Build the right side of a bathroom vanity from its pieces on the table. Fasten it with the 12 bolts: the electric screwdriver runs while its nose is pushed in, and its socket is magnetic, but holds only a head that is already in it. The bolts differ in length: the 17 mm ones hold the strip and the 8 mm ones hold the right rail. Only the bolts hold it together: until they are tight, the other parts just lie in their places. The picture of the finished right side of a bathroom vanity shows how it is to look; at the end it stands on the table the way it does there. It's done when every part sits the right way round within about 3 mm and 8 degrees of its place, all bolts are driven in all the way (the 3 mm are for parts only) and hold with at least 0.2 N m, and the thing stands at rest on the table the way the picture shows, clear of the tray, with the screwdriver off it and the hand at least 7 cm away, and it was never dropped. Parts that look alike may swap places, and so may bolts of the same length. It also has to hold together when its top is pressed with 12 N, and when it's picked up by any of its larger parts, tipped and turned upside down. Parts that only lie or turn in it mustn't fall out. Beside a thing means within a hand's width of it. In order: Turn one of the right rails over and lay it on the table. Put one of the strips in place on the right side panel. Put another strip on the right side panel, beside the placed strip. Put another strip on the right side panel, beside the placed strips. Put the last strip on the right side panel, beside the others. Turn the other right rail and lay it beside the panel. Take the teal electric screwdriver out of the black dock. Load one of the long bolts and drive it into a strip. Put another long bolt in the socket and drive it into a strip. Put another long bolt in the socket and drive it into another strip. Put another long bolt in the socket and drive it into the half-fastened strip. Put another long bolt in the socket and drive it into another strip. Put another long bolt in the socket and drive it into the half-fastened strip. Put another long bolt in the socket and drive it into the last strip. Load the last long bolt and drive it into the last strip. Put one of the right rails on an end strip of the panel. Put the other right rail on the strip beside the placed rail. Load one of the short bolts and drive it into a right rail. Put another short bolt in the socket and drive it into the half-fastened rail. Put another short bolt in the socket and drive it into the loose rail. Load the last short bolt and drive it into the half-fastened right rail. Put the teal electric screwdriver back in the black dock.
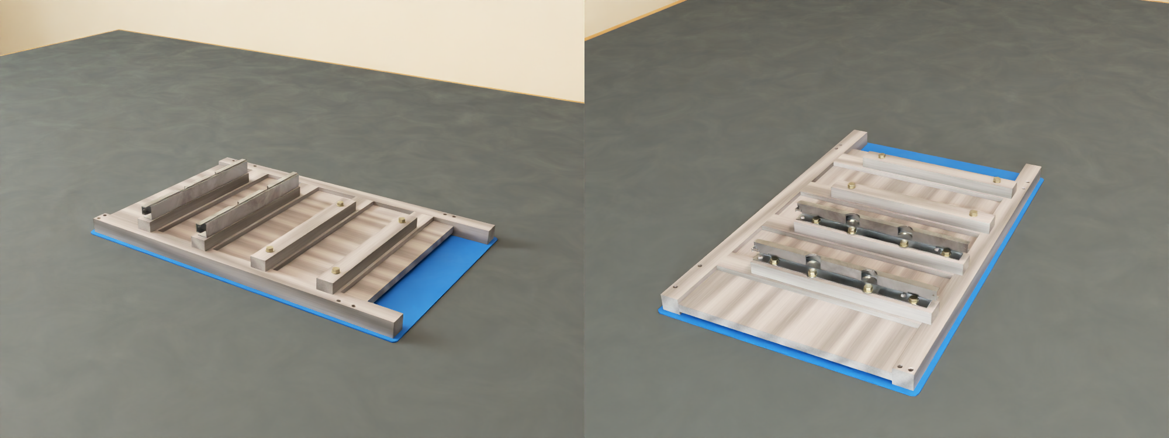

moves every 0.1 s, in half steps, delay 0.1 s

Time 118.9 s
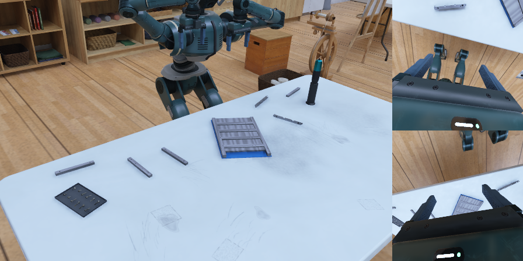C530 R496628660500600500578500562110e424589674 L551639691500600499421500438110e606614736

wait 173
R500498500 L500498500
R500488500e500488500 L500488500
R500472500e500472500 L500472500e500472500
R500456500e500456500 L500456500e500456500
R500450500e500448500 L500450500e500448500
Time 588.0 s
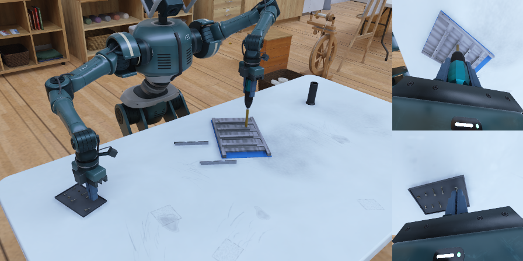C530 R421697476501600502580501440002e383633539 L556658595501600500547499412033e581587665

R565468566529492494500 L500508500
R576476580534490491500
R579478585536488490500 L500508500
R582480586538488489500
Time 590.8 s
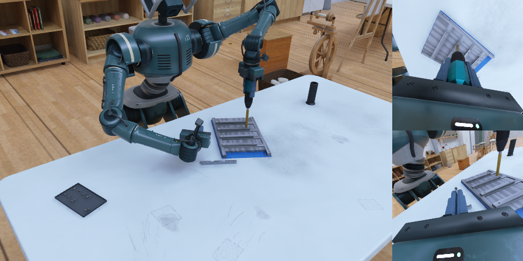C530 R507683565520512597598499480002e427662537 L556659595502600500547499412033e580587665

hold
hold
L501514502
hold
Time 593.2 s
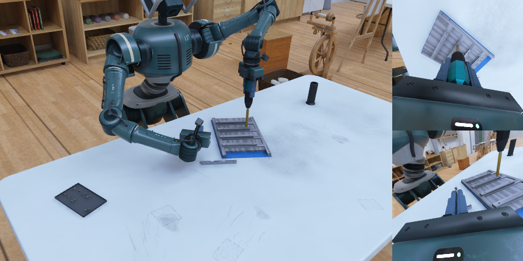C530 R507682565520512597598499480002e427662537 L556659595502600500547499412033e580587664

L501518502499498503500
L501514502499494503500
L501510502499490503500
L501508502
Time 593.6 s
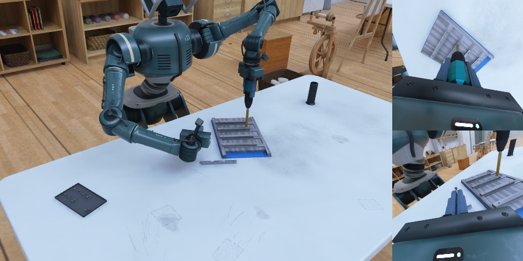C530 R507683565520512597598499480002e427662537 L556659595502600500550499413033e580587665

L500506500
hold
hold
hold
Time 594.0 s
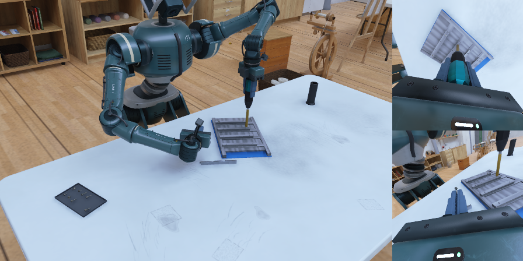C530 R507682565520512597598499480002e427662537 L556658595501600500551499414033e580587665

hold
hold
hold
hold
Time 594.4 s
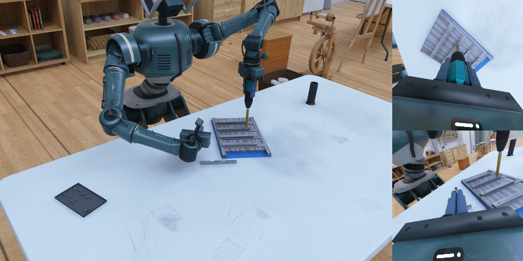C530 R507682565520512597598499480002e427662537 L556658595501600500551499414033e580587665

hold
hold
hold
hold
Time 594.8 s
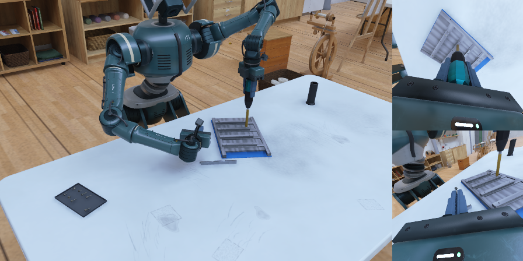C530 R507682565520512597598499480002e427662537 L556658595501600500551499414033e580587665

hold
hold
hold
hold
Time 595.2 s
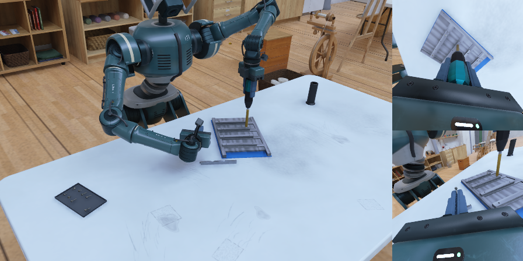C530 R507682565520512597598499480002e427662537 L556659595501600500551499414033e580587665

hold
L500504500
L500498500
L500492500
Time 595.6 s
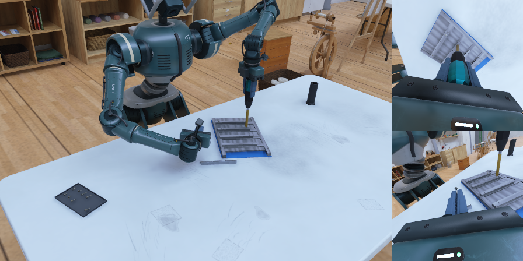C530 R507683565520512597598499480002e427662537 L556658595501600500551499414033e580587665

L501498502
L500502500
L499502498
hold
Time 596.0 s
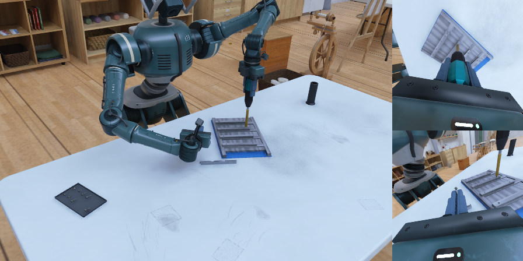C530 R507682565520512597598499480002e427662537 L556658595501600500551500414033e580587665

L503502501
L504500502
L499500503
L496500500
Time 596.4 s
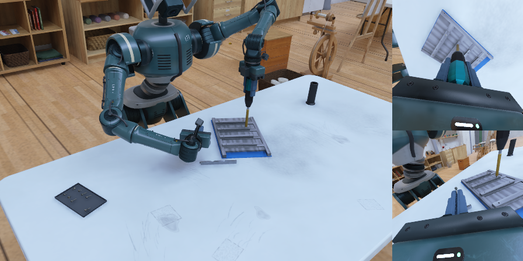C530 R507683565520512597598499480002e427662537 L556658595500600500551500414033e580587666

L498500497
L502500496
L503500501
L500500507
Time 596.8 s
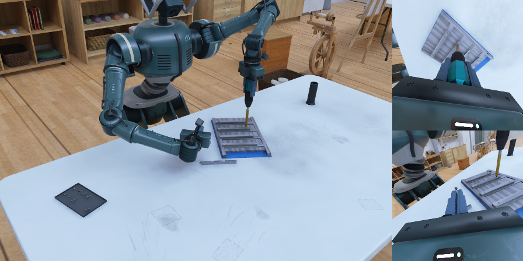C530 R507683565520512597598499480002e427662537 L556658595500600500551500414033e580587665

L498500504e498494504
L499500498
hold
hold
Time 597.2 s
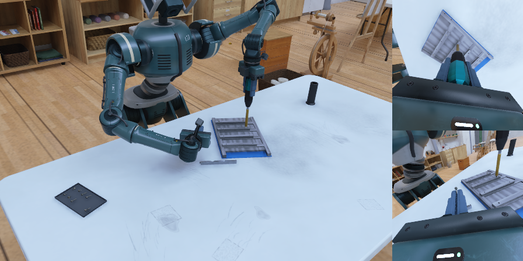C530 R507683565520512597598499480002e427662537 L556658595501600500551500414033e580586665

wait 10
L501500497
L500500496
L502502499
L503502505
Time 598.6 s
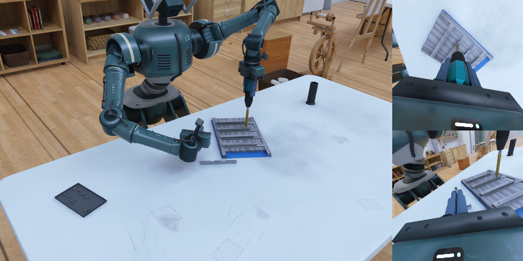C530 R507683565520512597598499480002e427662537 L556658595501600500551500414033e580586665

L500502504
L495502499
L497502495
L505502497
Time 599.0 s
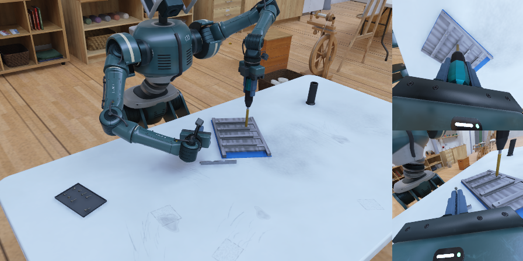C530 R507683565520512597598499480002e427662537 L556658595501600500551499414033e580586665

L505500501
L500500504
hold
L499500498
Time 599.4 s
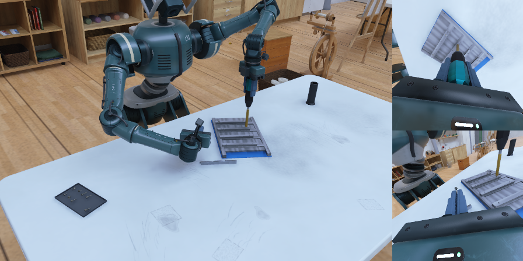C530 R507683565520512597598499480002e427662537 L556658595500600499551499414033e580587666

hold
hold
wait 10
L501502497
L502502496
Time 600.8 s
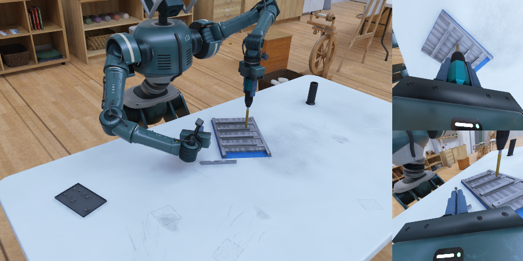C530 R507683565520512597598499480002e427662537 L556658595501600500551500414033e580586665

L502502499
L499502505
L498502504
L496500498
